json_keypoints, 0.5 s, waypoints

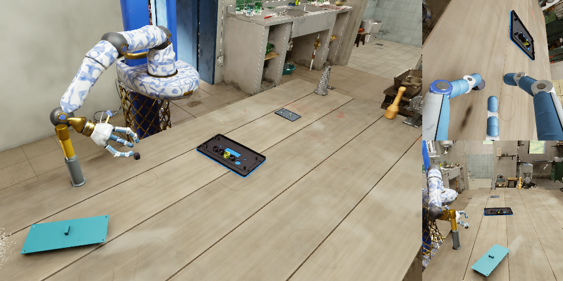R 411 -374 60, 41 72 -56, 89 -19 41, 40, tips 0 -28 147, 24 14 146, -24 14 147. Base. Camera 1226 -725 679, -60 56 -57, 66 75 4
{"arm": {"points": [361.4, -460.4, 127.3, 384.0, -368.3, 47.7, 437.7, -379.6, 72.7], "thumb": [0.0, -28.0, 146.7], "index": [24.5, 14.1, 146.4], "middle": [-24.4, 14.3, 146.6]}, "base": [0.0, 0.0, 0.000]}

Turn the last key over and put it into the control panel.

{"arm": {"points": [367.4, -450.2, 92.7, 390.8, -356.8, 14.9, 444.6, -368.6, 40.6], "thumb": [0.0, -28.2, 146.8], "index": [24.7, 14.1, 146.4], "middle": [-24.6, 14.5, 146.7]}}
